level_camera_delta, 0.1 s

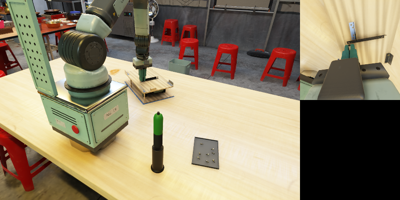R -47 480 1041, -4 100 7, 91 0 42, 6. Camera 579, 0 51 86, 100 1 0

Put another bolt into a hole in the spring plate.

R500504500501500500494
